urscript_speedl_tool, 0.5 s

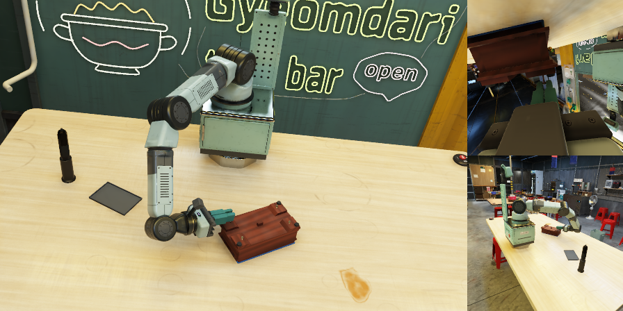R 83 1049 1057, 87 16 46, -47 0 88, 6. Camera 1917, 6 61 79, 100 -9 0

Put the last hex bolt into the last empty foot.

speedl(in_tool([0.007, -0.001, 0.001, 0.00, 0.00, 0.00]), a=5)
rq_move(254)
